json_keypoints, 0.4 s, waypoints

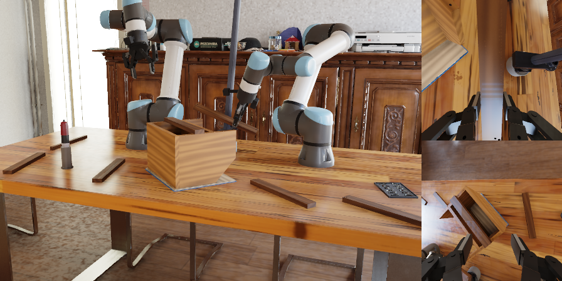R 430 -194 391, 24 27 -93, 10 -96 -26, 66. L 173 103 187, -26 -37 -89, -96 0 28, 36. Camera 1868 603 491, -92 -33 -22, -34 94 0
{"right": {"points": [400.9, -227.2, 503.1, 425.5, -153.1, 402.4, 434.0, -235.5, 380.3]}, "left": {"points": [204.6, 147.5, 294.0, 146.6, 103.3, 194.7, 200.3, 103.3, 179.1]}}

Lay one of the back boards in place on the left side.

{"right": {"points": [345.8, -190.2, 499.1, 382.9, -100.0, 418.9, 398.8, -169.8, 386.3]}, "left": {"points": [263.1, 193.8, 321.0, 192.9, 126.0, 247.1, 236.0, 121.9, 225.6]}}
